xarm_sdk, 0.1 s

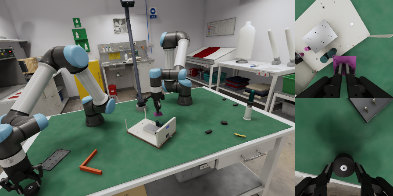R 602 -664 817, 0 0 -100, -26 97 0, 54. L 309 48 883, 0 0 -100, -100 7 0, 7. Camera 1167 -251 1360, -89 24 -38, 29 95 -8
right.set_servo_cartesian([602.4, -663.6, 816.8, -180.0, -0.2, -164.8])
right.set_gripper_position(540)
left.set_servo_cartesian([308.8, 48.2, 882.8, -179.9, 0.1, -94.2])
left.set_gripper_position(70)

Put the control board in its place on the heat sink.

right.set_servo_cartesian([602.4, -663.6, 817.1, -180.0, -0.1, -164.8])
right.set_gripper_position(448)
left.set_servo_cartesian([303.4, 34.1, 882.8, -179.9, 0.1, -103.7])
left.set_gripper_position(0)
